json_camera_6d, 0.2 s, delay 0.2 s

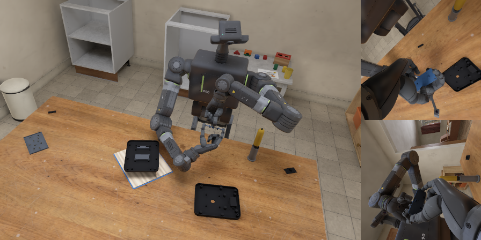R 157 40 1281, 25 -97 5, 97 25 -4, 54, tips 15 0 125, 15 93 126, 6 44 68, -10 41 61, -22 40 55. L 153 36 1282, -30 95 -7, -2 -9 -100, 25, tips 17 -19 107, 16 -74 108, 7 -44 74, -10 -40 66, -22 -39 59. Base. Camera 1126, 7 -76 -65
{"right": {"position": [0.157, 0.040, 1.281], "rotation": [-0.028, -0.063, -0.998, 0.968, 0.246, -0.043], "gripper": 0.054, "thumb": [0.015, 0.000, 0.125], "index": [0.015, 0.093, 0.126], "middle": [0.006, 0.044, 0.068], "ring": [-0.010, 0.041, 0.061], "little": [-0.022, 0.040, 0.055]}, "left": {"position": [0.153, 0.036, 1.282], "rotation": [0.952, 0.302, -0.047, -0.022, -0.085, -0.996], "gripper": 0.025, "thumb": [0.017, -0.019, 0.107], "index": [0.016, -0.074, 0.108], "middle": [0.007, -0.044, 0.074], "ring": [-0.010, -0.040, 0.066], "little": [-0.022, -0.039, 0.059]}, "base": [0.000, 0.000, 0.000]}

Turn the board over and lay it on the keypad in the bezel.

{"right": {"position": [0.155, 0.050, 1.280], "rotation": [-0.028, -0.063, -0.998, 0.968, 0.246, -0.043], "gripper": 0.038, "thumb": [0.015, 0.004, 0.125], "index": [0.015, 0.088, 0.126], "middle": [0.006, 0.044, 0.069], "ring": [-0.010, 0.041, 0.061], "little": [-0.021, 0.040, 0.055]}, "left": {"position": [0.160, 0.010, 1.283], "rotation": [0.952, 0.302, -0.047, -0.022, -0.085, -0.996], "gripper": 0.025, "thumb": [0.017, -0.019, 0.107], "index": [0.016, -0.075, 0.108], "middle": [0.007, -0.044, 0.074], "ring": [-0.010, -0.040, 0.066], "little": [-0.021, -0.039, 0.060]}, "base": [0.000, 0.000, 0.000]}
